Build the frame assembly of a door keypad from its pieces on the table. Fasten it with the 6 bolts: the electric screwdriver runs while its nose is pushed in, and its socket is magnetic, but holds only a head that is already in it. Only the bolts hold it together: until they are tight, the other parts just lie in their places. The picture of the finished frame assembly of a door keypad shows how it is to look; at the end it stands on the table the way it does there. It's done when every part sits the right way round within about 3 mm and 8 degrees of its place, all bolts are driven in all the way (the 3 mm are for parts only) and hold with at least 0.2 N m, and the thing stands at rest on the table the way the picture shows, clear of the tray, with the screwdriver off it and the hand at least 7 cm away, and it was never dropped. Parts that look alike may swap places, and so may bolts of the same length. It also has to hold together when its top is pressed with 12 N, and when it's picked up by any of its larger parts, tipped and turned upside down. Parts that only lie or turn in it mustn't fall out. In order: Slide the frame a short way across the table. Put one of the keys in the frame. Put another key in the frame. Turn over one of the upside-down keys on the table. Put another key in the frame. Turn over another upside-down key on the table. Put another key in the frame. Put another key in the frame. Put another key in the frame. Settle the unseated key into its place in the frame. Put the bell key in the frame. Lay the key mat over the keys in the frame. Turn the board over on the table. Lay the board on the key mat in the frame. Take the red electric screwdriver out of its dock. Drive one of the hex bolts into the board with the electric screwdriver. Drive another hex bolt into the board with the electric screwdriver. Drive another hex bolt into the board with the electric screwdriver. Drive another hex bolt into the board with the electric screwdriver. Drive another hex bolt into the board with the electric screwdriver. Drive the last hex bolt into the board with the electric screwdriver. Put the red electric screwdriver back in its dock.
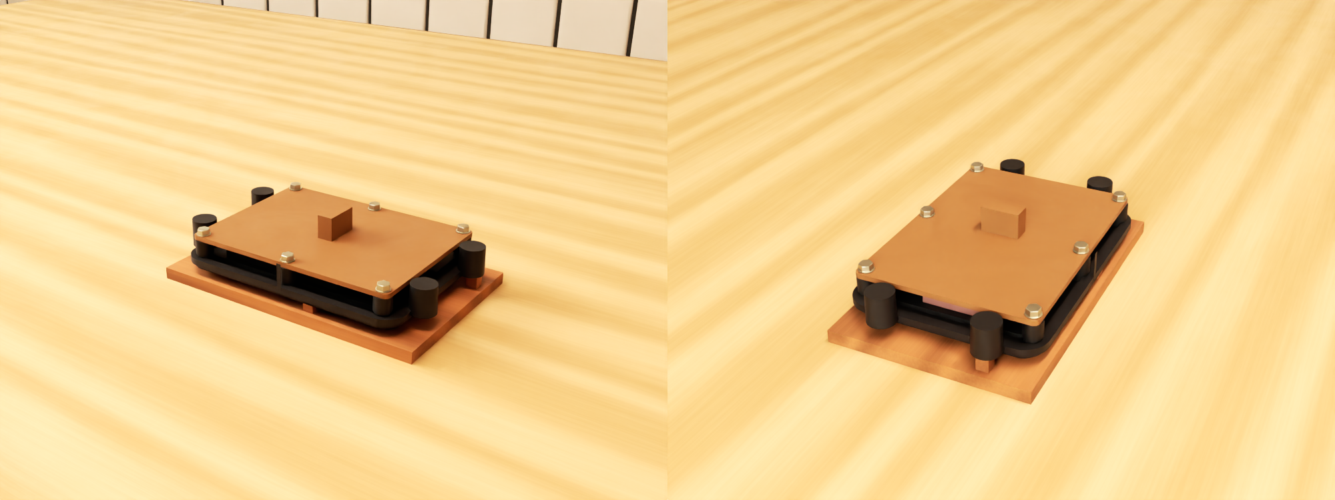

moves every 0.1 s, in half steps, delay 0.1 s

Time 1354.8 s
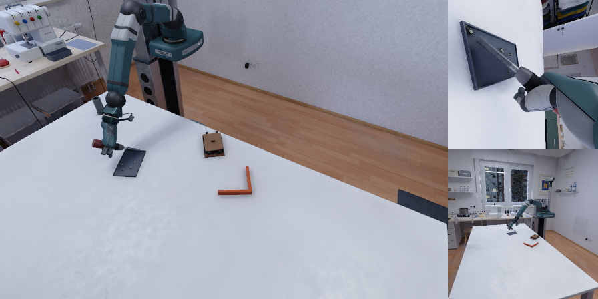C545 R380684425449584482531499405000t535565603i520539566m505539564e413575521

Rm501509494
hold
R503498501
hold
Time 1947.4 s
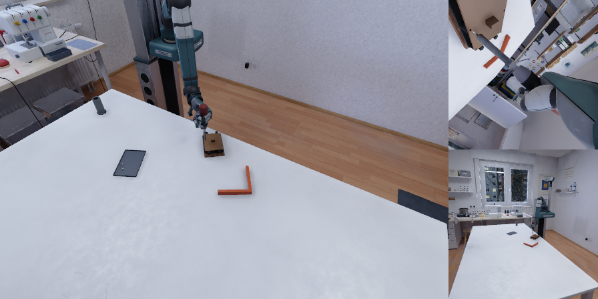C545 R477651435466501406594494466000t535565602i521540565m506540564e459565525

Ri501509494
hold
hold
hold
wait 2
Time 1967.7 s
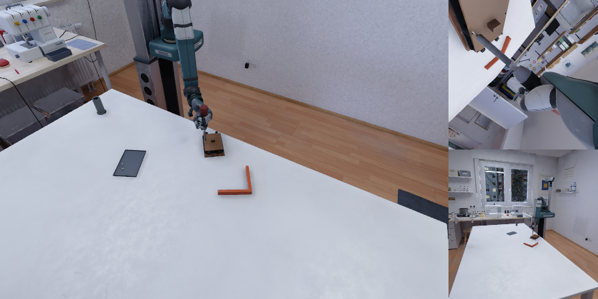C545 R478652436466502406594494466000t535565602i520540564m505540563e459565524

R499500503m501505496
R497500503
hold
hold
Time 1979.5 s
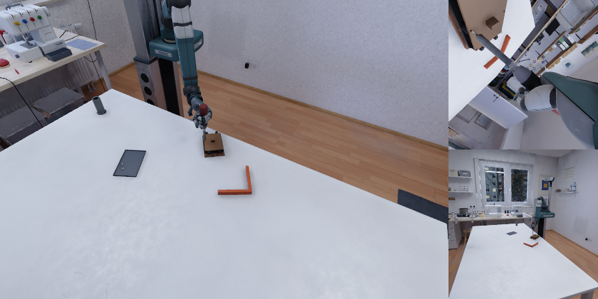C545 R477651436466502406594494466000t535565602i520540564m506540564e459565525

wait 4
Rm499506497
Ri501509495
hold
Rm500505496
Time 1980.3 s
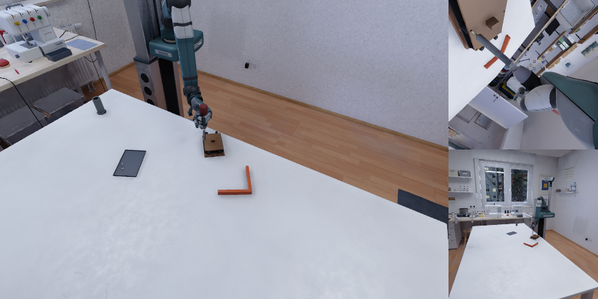C545 R477651436466502406594494466000t535565602i520540565m505540564e459565525

Ri501509494
hold
Rm501505496
hold
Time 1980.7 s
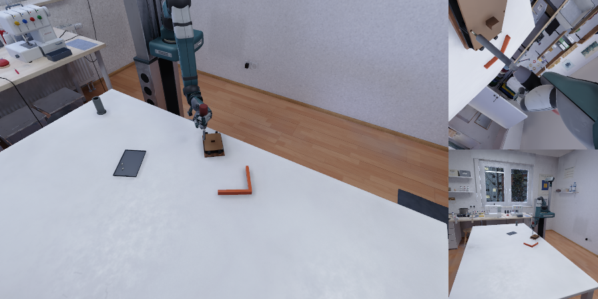C545 R477651436466502406594494466000t535565602i520540565m505540564e459565525

hold
hold
hold
hold
hold
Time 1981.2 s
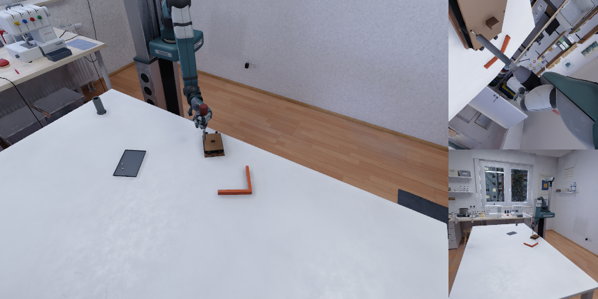C545 R477651436466502406594494466000t535565602i520540565m506540564e459565525

R500500500m500505495
R499502498
R499502498
R501502497499500498500
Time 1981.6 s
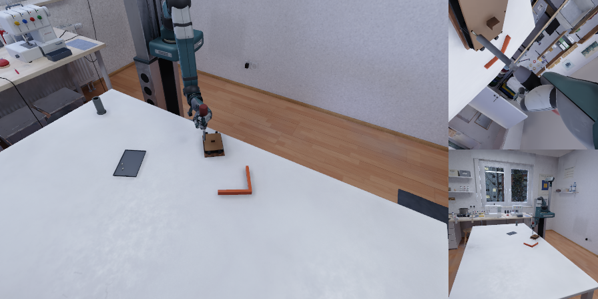C545 R477651435466502406594494466000t535565602i520540565m505540564e459565525

R502500499
hold
R501498504
R499498504m500505496
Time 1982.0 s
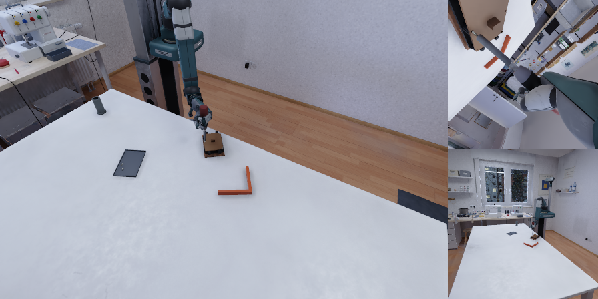C545 R477652435466502406594493466000t535565602i520540565m505540563e459566524

hold
R496500501
Ri502509494
hold
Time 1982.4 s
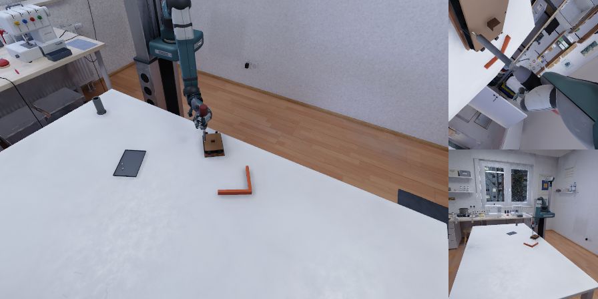C545 R477652436466502406594493466000t535565602i520540565m505540564e459566524

R499498498
hold
R499500498
R501500497
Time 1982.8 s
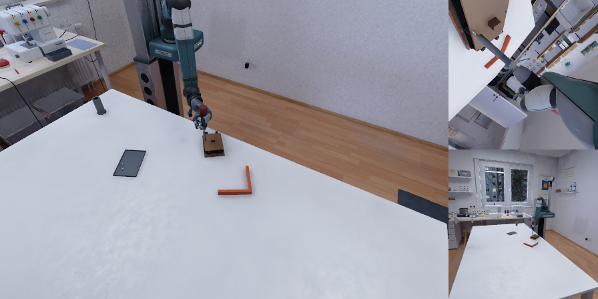C545 R477652435466502406594493465000t535565602i521540565m505540563e459566524

R501498497
R502498499i501509494
hold
R501498504
hold
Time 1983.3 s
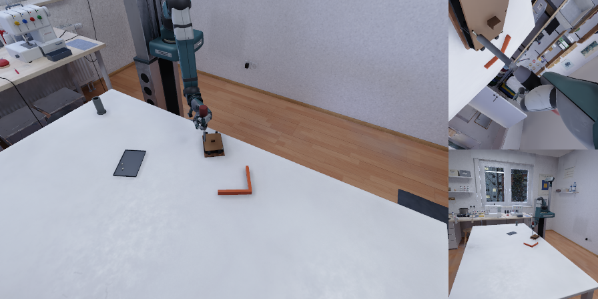C545 R477652435466501406594493466000t535565602i521540565m505540563e459566524

hold
R498500501
Ri501509494
R499500503
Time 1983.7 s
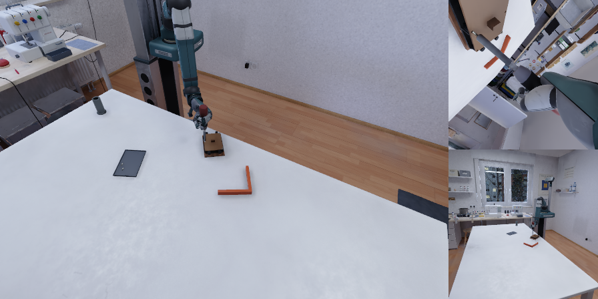C545 R477652435466502406594493466000t535565602i521540565m505540563e459566524

R498500501
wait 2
R500500500
hold
R502500499
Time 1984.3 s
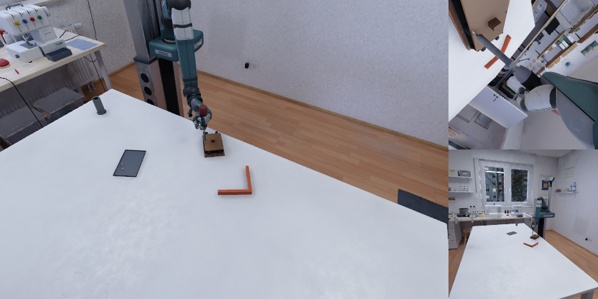C545 R477652435465502406594493465000t535565602i520540565m505540563e459566524

hold
hold
R499502503i501509494
hold
hold
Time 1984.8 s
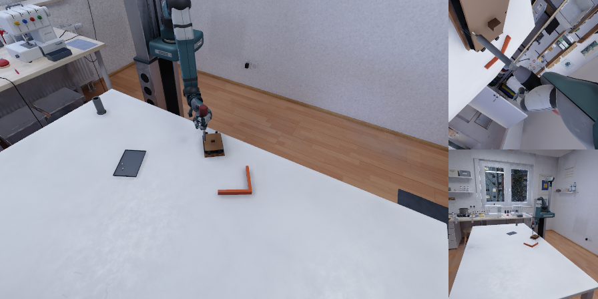C545 R477652436466502406594493466000t535565602i520540564m505540563e459566524

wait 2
R500502500m501505497
hold
R500504500
hold
R501504502
hold
Rm500505496
hold
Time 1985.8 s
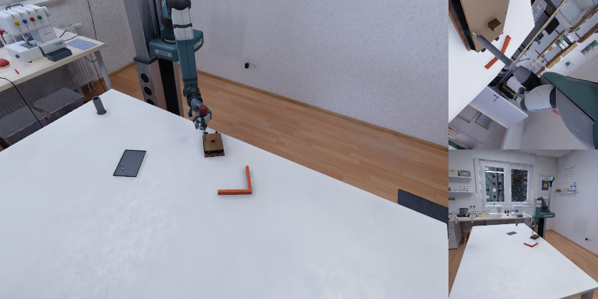C545 R477652436466502406594493465000t535565602i520540565m506540564e459566524

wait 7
Rm500505496
hold
hold
hold
hold
hold
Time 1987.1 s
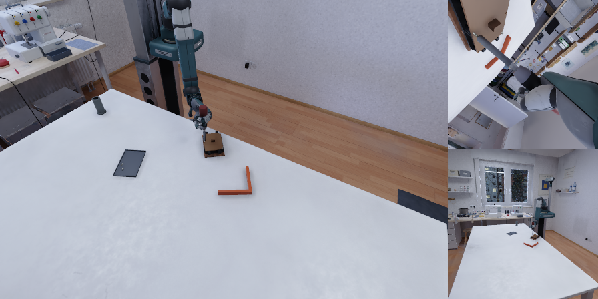C545 R477652436466502406594493465000t535565602i520540565m505540564e459566524

hold
hold
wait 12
R502502499m499505497
R503500497
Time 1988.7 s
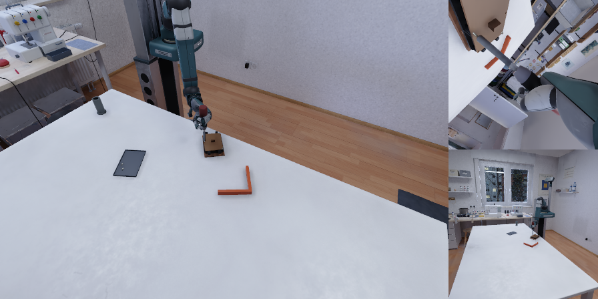C545 R477652436466502406594493465000t535565602i520540565m505540564e459566524

R503498497
hold
R501498502m501505496
R499500504
